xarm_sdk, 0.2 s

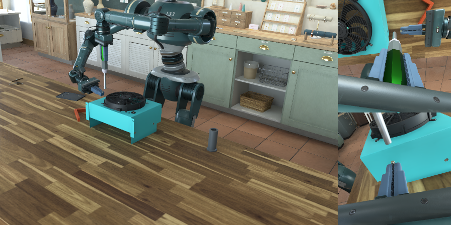R 398 -162 127, 1 97 -23, 100 -3 -9, 2. L 403 -130 325, -1 1 -100, -35 -94 0, 27. Base. Camera 1639 1157 770, -75 -53 -38, -59 80 5
right.set_servo_cartesian([397.9, -162.3, 127.4, -159.3, -75.5, 68.4])
right.set_gripper_position(13)
left.set_servo_cartesian([403.3, -129.7, 324.8, -179.9, 0.7, -20.3])
left.set_gripper_position(209)
base.move(0.0, 0.0, 0.0)

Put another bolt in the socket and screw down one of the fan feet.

right.set_servo_cartesian([400.7, -152.2, 129.0, -179.3, -78.8, 88.7])
right.set_gripper_position(3)
left.set_servo_cartesian([402.8, -129.8, 316.6, -180.2, 0.6, -20.3])
left.set_gripper_position(0)
base.move(0.0, 0.2, 0.0)
